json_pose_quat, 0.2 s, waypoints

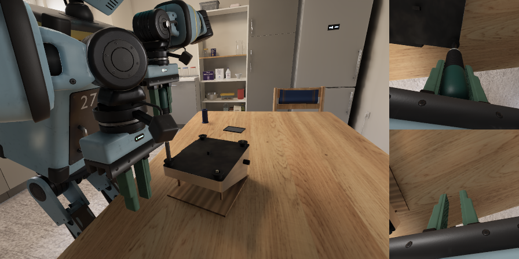R 395 -306 217, 0 0 -100, -18 -98 0, 20. L 331 -48 292, 0 0 -100, -35 -94 0, 33. Base. Camera 566 -530 419, -27 90 -34, 96 27 -7
{"right": {"position": [0.395, -0.306, 0.217], "rotation": [0.002, -0.996, 0.090, 0.001], "gripper": 0.020}, "left": {"position": [0.331, -0.048, 0.292], "rotation": [0.001, 0.984, -0.176, 0.000], "gripper": 0.033}, "base": [0.000, 0.000, 0.000]}

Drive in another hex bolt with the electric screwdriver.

{"right": {"position": [0.395, -0.306, 0.216]}, "left": {"position": [0.331, -0.048, 0.291], "rotation": [0.001, 0.984, -0.177, 0.000], "gripper": 0.023}}
